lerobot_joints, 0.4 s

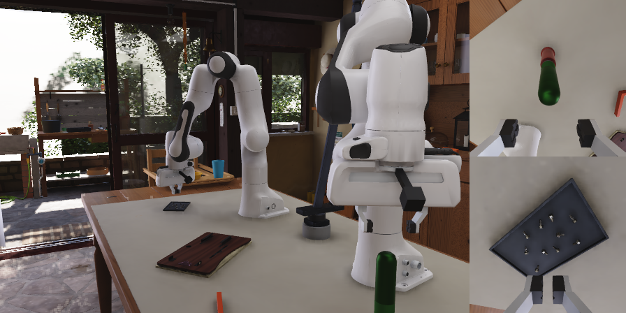R joints -22 8 -19 159 12 13 17, 331 -627 75, 1 -1 -100, 94 34 1, 9. L joints -56 -15 10 142 3 53 11, 367 681 285, 1 0 -100, 87 -50 1, 58. Camera 863 1145 487, -42 -90 -14, -90 43 -1
{"right_j1.pos": -22.2, "right_j2.pos": 8.0, "right_j3.pos": -19.4, "right_j4.pos": 159.1, "right_j5.pos": 12.2, "right_j6.pos": 13.4, "right_j7.pos": 16.8, "right_grip.pos": 12, "left_j1.pos": -56.3, "left_j2.pos": -14.6, "left_j3.pos": 9.7, "left_j4.pos": 141.9, "left_j5.pos": 3.5, "left_j6.pos": 52.6, "left_j7.pos": 10.9, "left_grip.pos": 72}

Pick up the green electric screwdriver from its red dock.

{"right_j1.pos": -25.7, "right_j2.pos": 9.1, "right_j3.pos": -16.5, "right_j4.pos": 158.5, "right_j5.pos": 10.6, "right_j6.pos": 12.9, "right_j7.pos": 0.6, "right_grip.pos": 12, "left_j1.pos": -56.3, "left_j2.pos": -14.6, "left_j3.pos": 9.7, "left_j4.pos": 141.9, "left_j5.pos": 3.5, "left_j6.pos": 52.5, "left_j7.pos": 10.9, "left_grip.pos": 72}
